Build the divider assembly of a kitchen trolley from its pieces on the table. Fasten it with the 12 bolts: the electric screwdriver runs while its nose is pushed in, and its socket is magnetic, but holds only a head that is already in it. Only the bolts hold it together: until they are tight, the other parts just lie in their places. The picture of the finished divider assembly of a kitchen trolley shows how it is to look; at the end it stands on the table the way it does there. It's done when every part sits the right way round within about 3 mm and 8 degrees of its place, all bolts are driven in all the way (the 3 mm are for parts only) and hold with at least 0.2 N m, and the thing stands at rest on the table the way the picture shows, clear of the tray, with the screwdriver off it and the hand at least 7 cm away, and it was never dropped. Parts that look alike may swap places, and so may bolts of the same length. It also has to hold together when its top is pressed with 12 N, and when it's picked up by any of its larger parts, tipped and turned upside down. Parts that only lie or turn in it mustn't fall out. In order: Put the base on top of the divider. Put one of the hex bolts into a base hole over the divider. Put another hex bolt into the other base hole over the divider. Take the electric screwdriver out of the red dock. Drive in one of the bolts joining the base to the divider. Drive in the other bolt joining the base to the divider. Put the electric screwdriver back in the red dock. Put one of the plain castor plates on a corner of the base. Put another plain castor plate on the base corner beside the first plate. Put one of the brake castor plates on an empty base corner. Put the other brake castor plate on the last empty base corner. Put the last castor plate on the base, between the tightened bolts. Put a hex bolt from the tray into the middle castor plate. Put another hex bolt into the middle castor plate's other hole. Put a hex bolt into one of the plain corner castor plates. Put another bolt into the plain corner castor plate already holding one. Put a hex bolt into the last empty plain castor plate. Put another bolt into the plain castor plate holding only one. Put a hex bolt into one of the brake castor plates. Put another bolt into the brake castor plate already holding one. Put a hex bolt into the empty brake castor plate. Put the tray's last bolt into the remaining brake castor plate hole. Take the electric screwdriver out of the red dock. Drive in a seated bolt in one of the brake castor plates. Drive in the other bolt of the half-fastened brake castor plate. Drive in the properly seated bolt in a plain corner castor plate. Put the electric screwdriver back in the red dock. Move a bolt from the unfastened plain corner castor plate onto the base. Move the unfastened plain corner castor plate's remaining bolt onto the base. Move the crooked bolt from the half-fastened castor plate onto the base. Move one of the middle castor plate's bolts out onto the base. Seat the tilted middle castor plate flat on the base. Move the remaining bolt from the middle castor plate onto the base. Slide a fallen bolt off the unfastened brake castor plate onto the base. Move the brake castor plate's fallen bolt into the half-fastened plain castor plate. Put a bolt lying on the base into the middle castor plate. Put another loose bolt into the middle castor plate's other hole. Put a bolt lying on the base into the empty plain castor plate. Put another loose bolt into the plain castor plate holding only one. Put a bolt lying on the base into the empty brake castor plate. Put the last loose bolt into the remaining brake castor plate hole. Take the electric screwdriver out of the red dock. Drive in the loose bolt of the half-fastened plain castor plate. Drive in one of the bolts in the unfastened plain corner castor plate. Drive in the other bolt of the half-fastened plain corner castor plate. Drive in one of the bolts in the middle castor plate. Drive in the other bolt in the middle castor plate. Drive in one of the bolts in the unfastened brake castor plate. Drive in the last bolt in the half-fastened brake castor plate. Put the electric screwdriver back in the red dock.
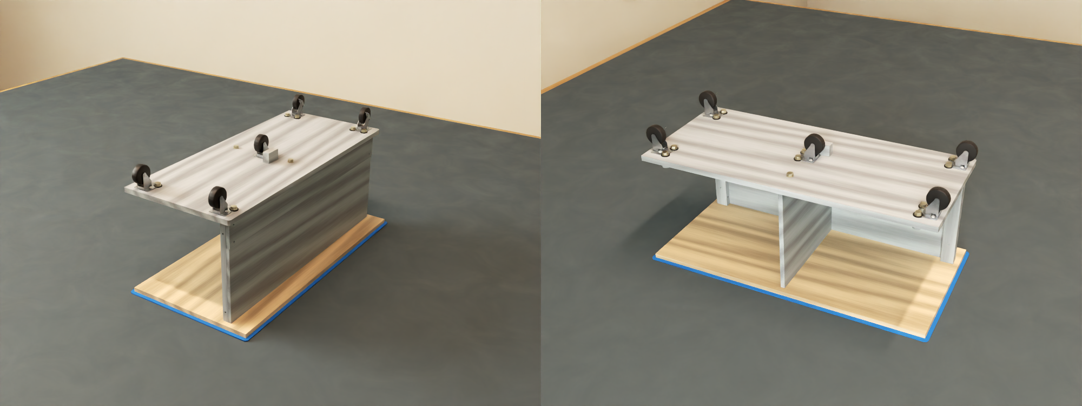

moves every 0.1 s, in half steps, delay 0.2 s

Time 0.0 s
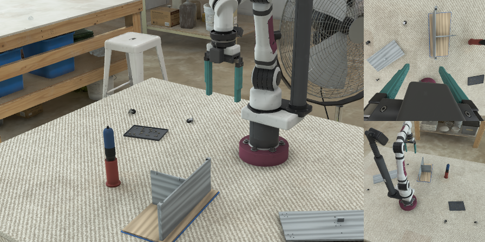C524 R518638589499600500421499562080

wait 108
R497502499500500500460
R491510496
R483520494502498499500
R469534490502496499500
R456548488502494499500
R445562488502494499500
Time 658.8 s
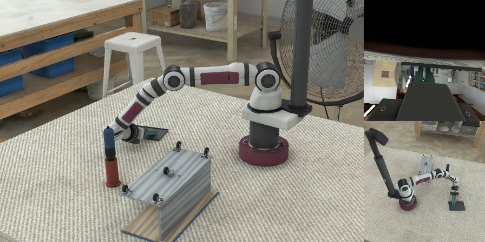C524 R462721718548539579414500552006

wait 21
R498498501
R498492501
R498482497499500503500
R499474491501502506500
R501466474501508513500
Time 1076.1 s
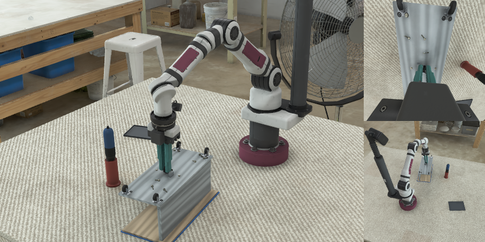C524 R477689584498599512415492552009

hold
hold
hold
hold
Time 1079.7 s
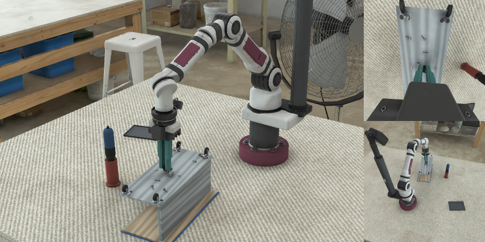C524 R477687584496600505415494552009

R501496502489500504500
R500496500488498503500
R500496500488498503500
R500496500488498503500
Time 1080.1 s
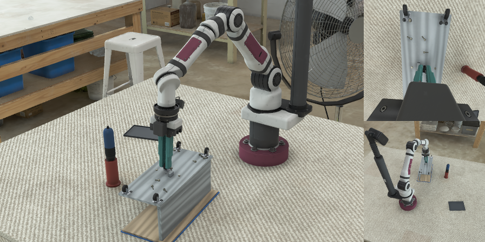C524 R477686584494600496415497552009

R500496500488500503500
R501496502489500502500
R501496502490498503500
R500498500492498502500
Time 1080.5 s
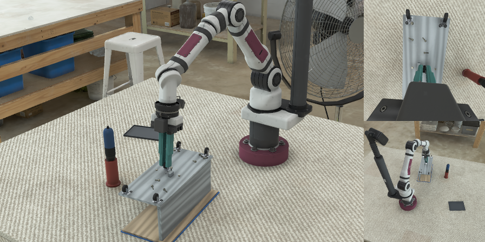C524 R477685584492599486414500551009

hold
R500500500497500499500
hold
hold
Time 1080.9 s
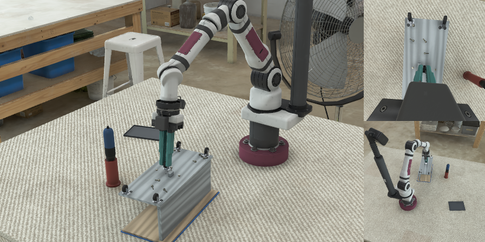C524 R477685584491598481414502550009

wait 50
R502500499
hold
R502500499501500502500
R502502499
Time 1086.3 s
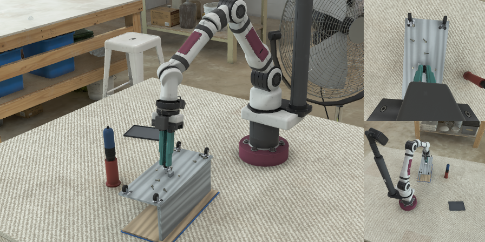C524 R477685584491598480414503550009

hold
R502502499
R500502500
R500502500
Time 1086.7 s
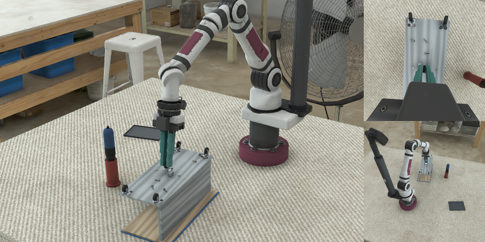C524 R478685584490598480414502550009

hold
hold
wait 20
R497502499
hold
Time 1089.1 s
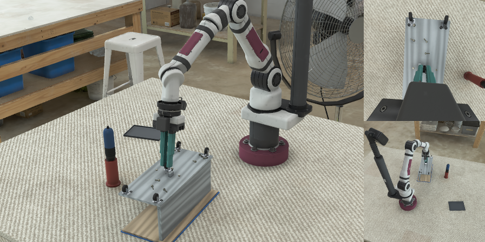C524 R478686584490598480414502550009

R500502500
hold
R500502500
hold
R500502500
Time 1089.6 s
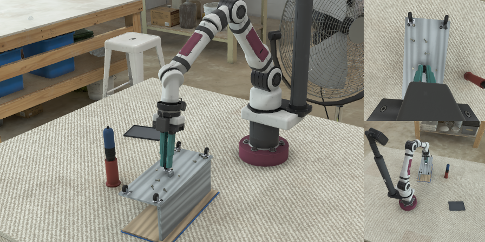C524 R477686584490598480414502550009

R500502500
R500502500
R500502500
hold
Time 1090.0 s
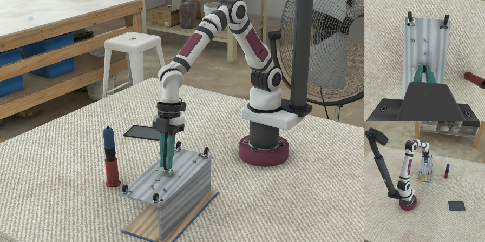C524 R477686584490598480414502550009

hold
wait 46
R500502500
hold
R500502500
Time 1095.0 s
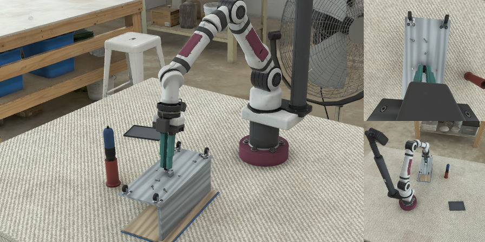C524 R477687584490598480414502550009

R500502500
R500504500
hold
R500502500
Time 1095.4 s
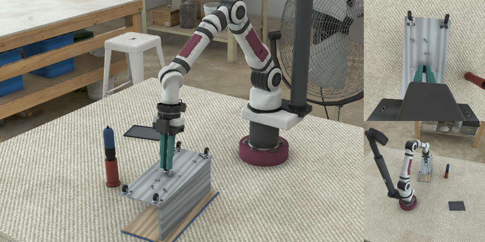C524 R477687584490598480414502550009

R500502500
hold
hold
hold
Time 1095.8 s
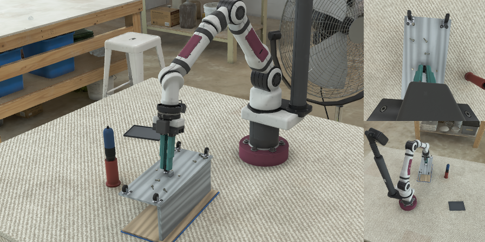C524 R477688584490598480414502550009

hold
hold
hold
hold
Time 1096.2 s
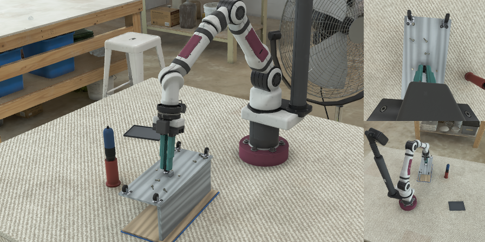C524 R477688584490598480414502550009

hold
hold
hold
hold
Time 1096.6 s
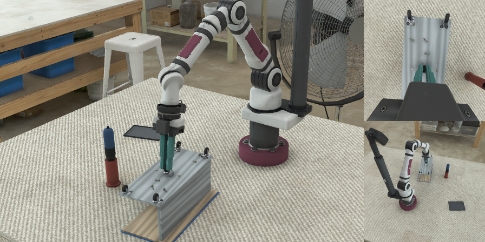C524 R477688584490598480414502550009

hold
hold
hold
hold
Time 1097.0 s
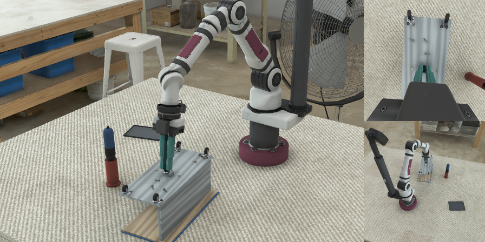C524 R477688584490598480414502550009

hold
hold
hold
hold
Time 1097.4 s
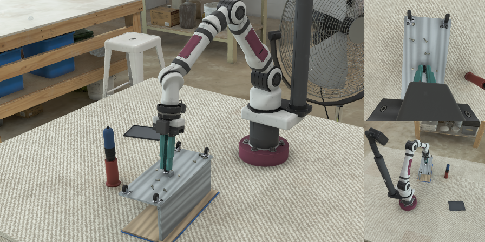C524 R477688584490598480414502550009

R500502500
R502502499
R503504501
R503506501
